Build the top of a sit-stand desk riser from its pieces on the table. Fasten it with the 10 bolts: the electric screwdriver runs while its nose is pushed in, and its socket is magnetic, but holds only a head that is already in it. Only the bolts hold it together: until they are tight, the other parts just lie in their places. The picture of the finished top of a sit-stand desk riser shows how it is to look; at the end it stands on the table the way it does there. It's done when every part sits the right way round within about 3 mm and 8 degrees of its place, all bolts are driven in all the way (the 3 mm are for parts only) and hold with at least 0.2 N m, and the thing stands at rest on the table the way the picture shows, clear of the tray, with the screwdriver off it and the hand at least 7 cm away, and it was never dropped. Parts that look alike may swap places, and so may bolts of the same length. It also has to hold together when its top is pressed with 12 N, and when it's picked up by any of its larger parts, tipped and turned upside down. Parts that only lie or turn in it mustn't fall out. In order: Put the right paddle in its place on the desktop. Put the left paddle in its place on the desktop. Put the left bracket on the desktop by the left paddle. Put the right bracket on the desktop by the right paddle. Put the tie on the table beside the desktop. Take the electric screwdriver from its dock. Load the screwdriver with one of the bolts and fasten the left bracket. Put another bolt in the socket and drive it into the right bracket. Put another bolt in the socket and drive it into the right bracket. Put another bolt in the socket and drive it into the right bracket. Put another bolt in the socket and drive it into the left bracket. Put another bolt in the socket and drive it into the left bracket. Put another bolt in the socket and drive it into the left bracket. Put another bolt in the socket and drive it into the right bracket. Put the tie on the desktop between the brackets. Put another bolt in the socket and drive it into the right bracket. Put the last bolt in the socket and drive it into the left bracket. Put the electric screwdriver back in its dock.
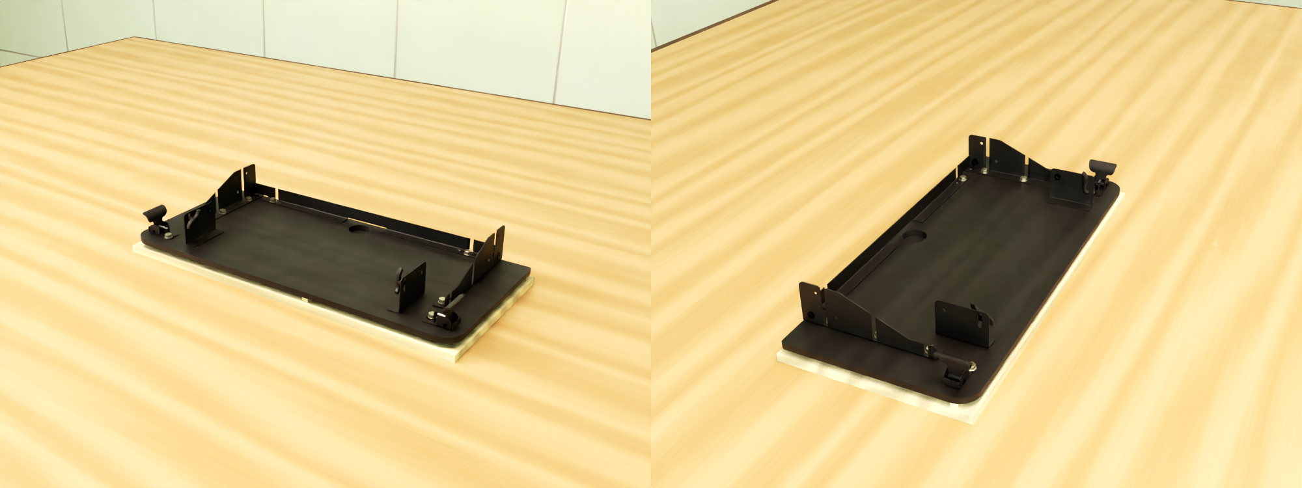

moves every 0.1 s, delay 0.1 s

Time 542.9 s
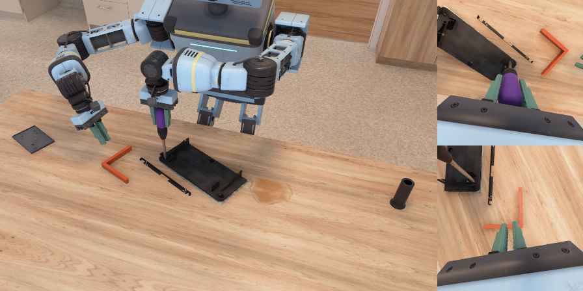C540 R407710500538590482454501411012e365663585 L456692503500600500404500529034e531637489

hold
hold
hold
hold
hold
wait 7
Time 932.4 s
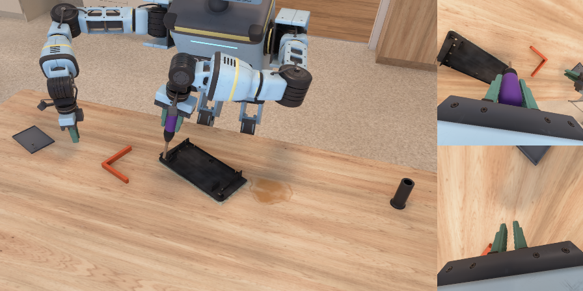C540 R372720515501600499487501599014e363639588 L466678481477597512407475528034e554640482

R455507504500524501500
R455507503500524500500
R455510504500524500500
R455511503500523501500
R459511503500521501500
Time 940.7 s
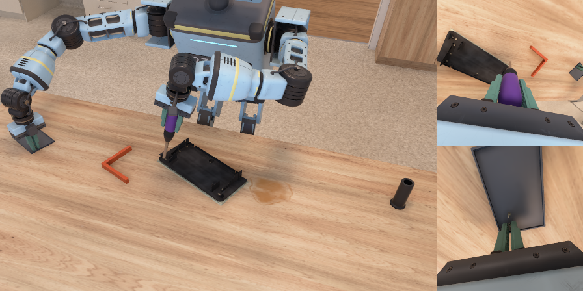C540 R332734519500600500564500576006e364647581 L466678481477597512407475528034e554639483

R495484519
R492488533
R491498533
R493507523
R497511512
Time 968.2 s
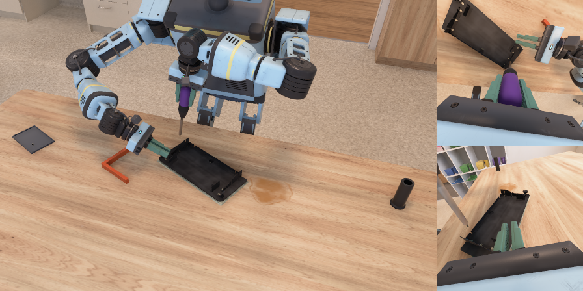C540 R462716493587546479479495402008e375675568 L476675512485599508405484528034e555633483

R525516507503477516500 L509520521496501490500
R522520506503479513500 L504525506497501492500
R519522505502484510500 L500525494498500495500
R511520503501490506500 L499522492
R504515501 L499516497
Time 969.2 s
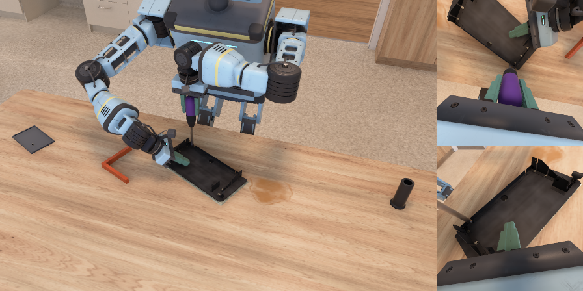C540 R476729496571569516522500403000e391674546 L479692520500600501404499529034e547638484

L500501500
hold
hold
hold
hold
hold
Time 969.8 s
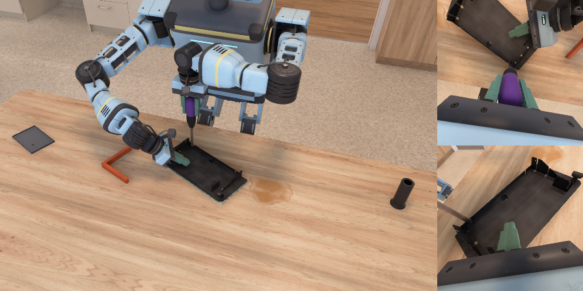C540 R476729496571569516522500402000e391674546 L479692520500600501404499529034e547639484

hold
hold
hold
hold
hold
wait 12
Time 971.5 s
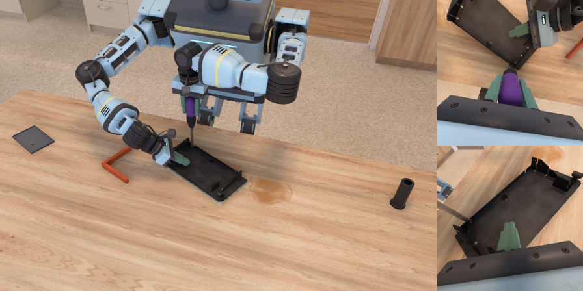C540 R476729496571569516522500402000e391674546 L479692520500600501404499529034e547639484

hold
hold
hold
hold
hold
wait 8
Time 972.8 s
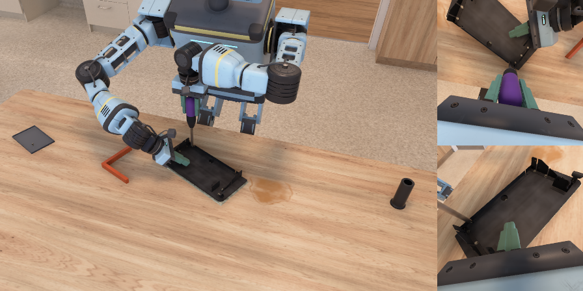C540 R476729496571569516522500402000e391674546 L479692520500600501404499529034e547639484

hold
hold
hold
hold
hold
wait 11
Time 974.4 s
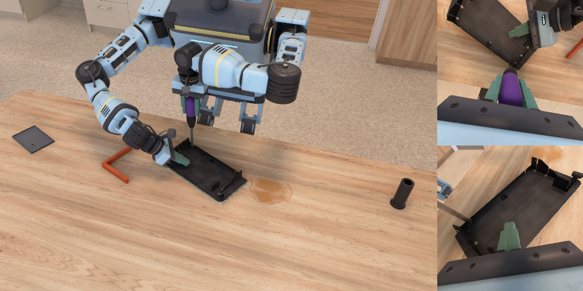C540 R476729496571569516522500402000e391674546 L479692520500600501404499529034e547639484

hold
hold
hold
hold
hold
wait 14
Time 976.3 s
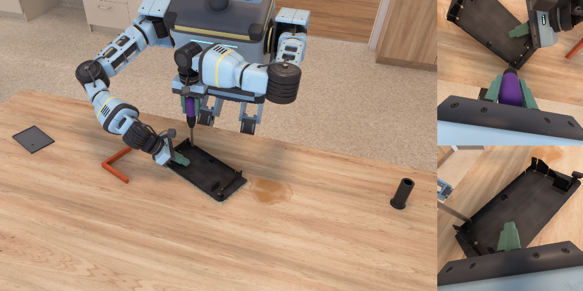C540 R476729496571569516522500402000e391674546 L479692520500600501404499529034e547639484

hold
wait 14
L501500500
hold
L501500501
L500500501
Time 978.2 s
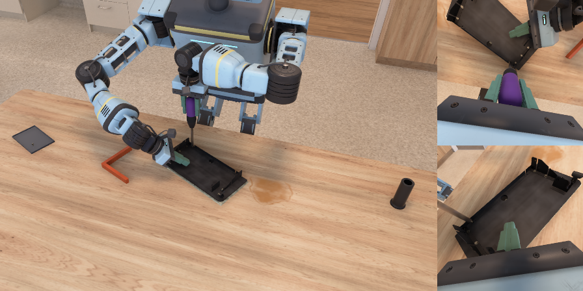C540 R476729496571569516522500402000e391674546 L479693520500600501404499529034e547639484

L500501500
hold
L501500500
hold
L500500501
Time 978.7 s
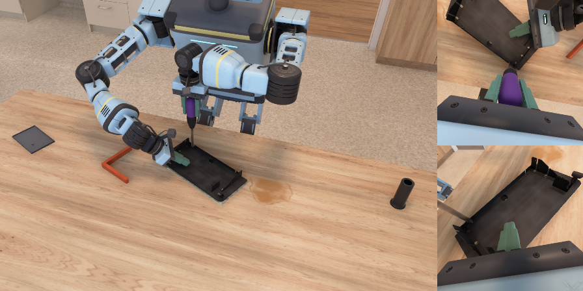C540 R476729496571569516522500402000e391674546 L479693520500600501404499529034e548639484

hold
hold
L500500500
hold
L500500500
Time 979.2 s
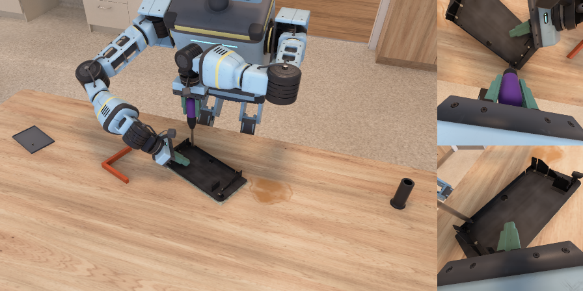C540 R476729496571569516522500402000e391674546 L479694521500600501404499529034e547639484

L500500500
hold
L500500500
L500500499
L500500499
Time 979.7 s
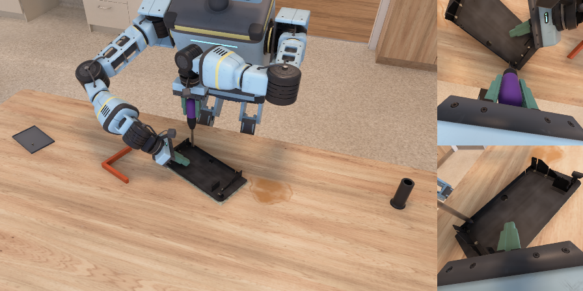C540 R476729496571569516522500402000e391674546 L479694521500600501404499529034e547640484

L500500500
hold
L500500500
L500501500
hold
L500499500
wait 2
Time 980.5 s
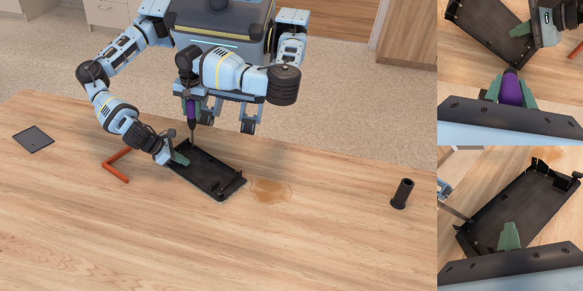C540 R476729496571569516522500402000e391674546 L479695521500600501404499529034e548640484

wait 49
R500501500 L501500500
R500502500 L501502500
R500503500 L500504500
L500506500
R500502500
R500502500 L500504500
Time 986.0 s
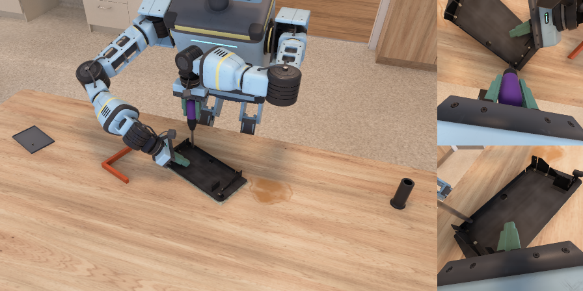C540 R476730496571569516522500402000e391674546 L480695521499600501404499529034e548640484

L500504500
R500503501 L500505500
hold
R500504500
hold
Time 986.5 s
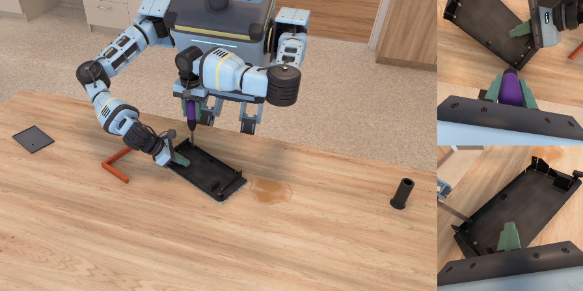C540 R476730496571568516522500402000e391674546 L480696521500600501404499529034e548641484

L500504500500500500500
hold
hold
hold
hold
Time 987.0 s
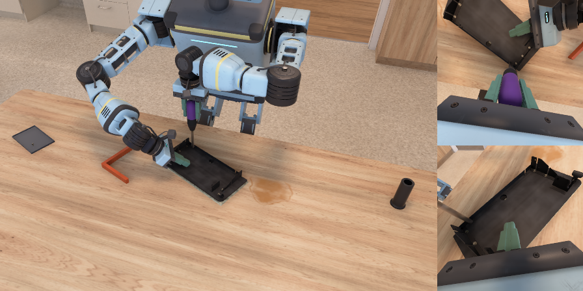C540 R477730496571568516522500402000e391674546 L480696521500600501404499529034e547641484

hold
hold
L500504500
hold
hold
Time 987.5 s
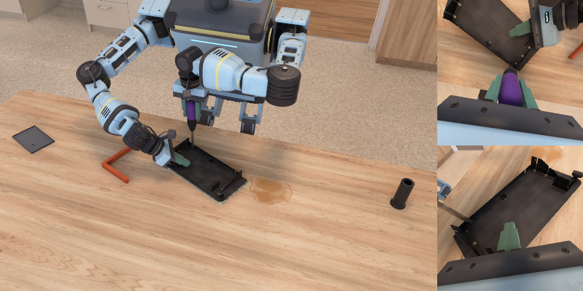C540 R477730496571568516522500402000e391674546 L480696521500600501404499529034e547641484

L500504500
hold
hold
hold
hold
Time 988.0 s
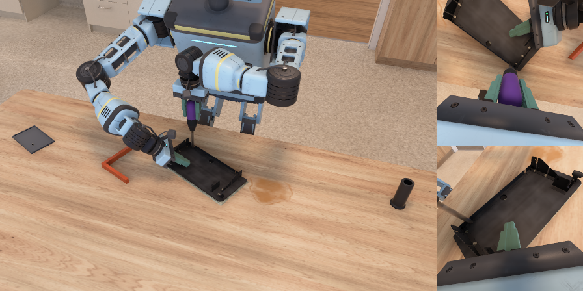C540 R477730496571568516522500402000e391674546 L480696521500600500404499529034e547641484

L500504500
hold
hold
hold
hold
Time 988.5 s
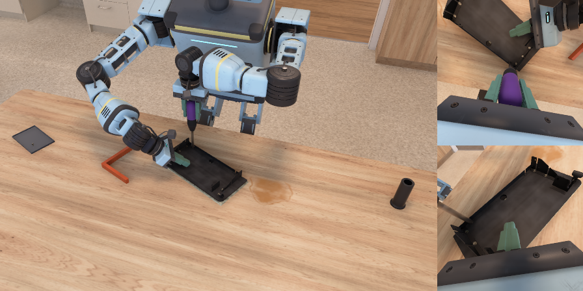C540 R477730496571568516522500402000e391674546 L479696521500600500404499529034e547641484

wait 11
L500502500
L500500500
L500498499
hold
hold
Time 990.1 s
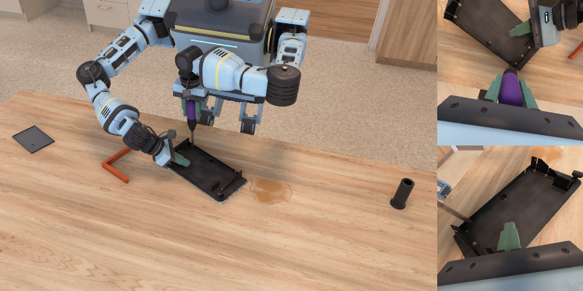C540 R477730496571568516522500402000e391674546 L480696521500600501404499529034e547641484

L500500500
hold
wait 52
L500499500
L500497500
L499494500
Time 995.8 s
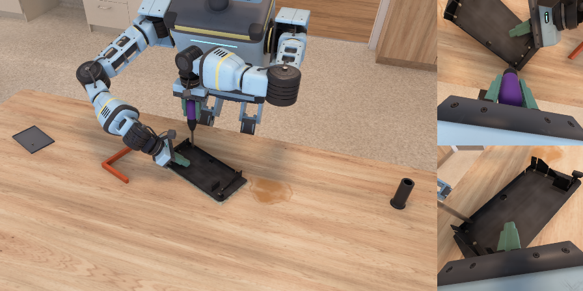C540 R477730496571568516522500402000e391674546 L480696521499600501404499529034e548641484

L499491499
L499488499
L500483499
L500480499
L499482499
